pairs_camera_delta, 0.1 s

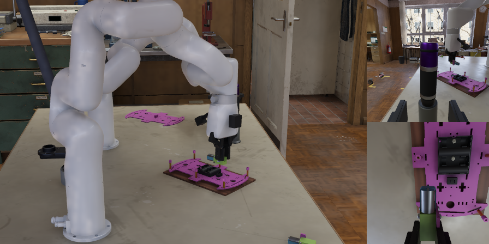R 119 89 1658, -1 98 20, 70 -13 71, 18. L 179 -87 2135, 19 30 -94, -98 7 -18, 52. Camera 709, 0 -95 -30

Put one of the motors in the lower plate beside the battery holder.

R: position x=-15 y=+21 z=+23 rotation rx=-0.9 ry=-1.8 rz=+0.8 grip=-10 | L: position x=+0 y=+0 z=+0 rotation rx=-0.1 ry=+0.0 rz=+0.1
